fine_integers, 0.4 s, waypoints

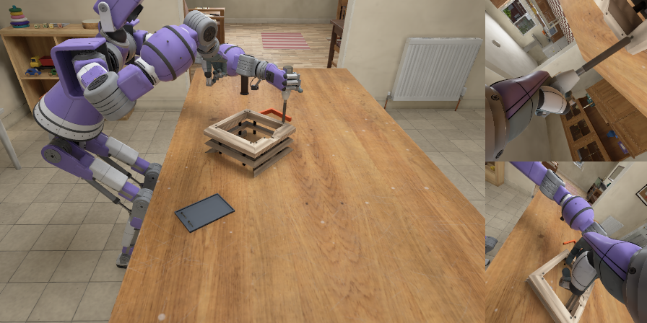R 474 -223 273, 0 0 -100, 31 95 0, 2, tips 17 34 106, 18 60 108, 6 43 74, -10 40 66. L 782 -168 260, 100 3 -6, -3 100 3, 0, tips 35 -64 103, 20 -38 68, 6 -37 67, -9 -33 63. Base. Camera 547 -1209 638, 2 83 -56, 100 -2 1
47421,-22308,27343,4994,30992,52,244,1738,3424,10627,1808,6032,10798,601,4303,7429,-992,3993,6627,78180,-16752,26050,11,16302,518,0,3543,-6409,10266,2037,-3758,6801,599,-3661,6748,-913,-3336,6277,0,0,0

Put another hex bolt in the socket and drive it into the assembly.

47403,-22392,27256,4875,30953,-5,326,1740,3417,10627,1805,5997,10782,598,4347,7410,-990,3994,6595,78376,-16956,25250,93,16324,429,0,3375,-6589,10186,2169,-4461,5904,490,-4561,5848,-1114,-4337,5175,-5,22,0
